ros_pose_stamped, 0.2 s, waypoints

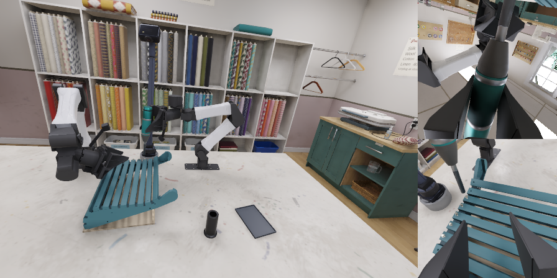R 268 -66 174, -44 74 -51, 84 54 6, 62. L 169 5 254, 70 -72 -2, 72 69 -6, 38. Camera 990 135 556, -91 18 -37, 15 98 11
right_pose: {position: {x: 0.2680, y: -0.0664, z: 0.1736}, orientation: {x: -0.401, y: -0.771, z: -0.261, w: 0.421}}
right_gripper: {position: 0.0621}
left_pose: {position: {x: 0.1689, y: 0.0049, z: 0.2537}, orientation: {x: 0.257, y: 0.665, z: -0.294, w: 0.637}}
left_gripper: {position: 0.0376}

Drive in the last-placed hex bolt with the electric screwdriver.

right_pose: {position: {x: 0.2680, y: -0.0663, z: 0.1737}, orientation: {x: -0.401, y: -0.771, z: -0.261, w: 0.421}}
left_pose: {position: {x: 0.1668, y: 0.0039, z: 0.2495}, orientation: {x: 0.260, y: 0.668, z: -0.285, w: 0.637}}
left_gripper: {position: 0.0276}
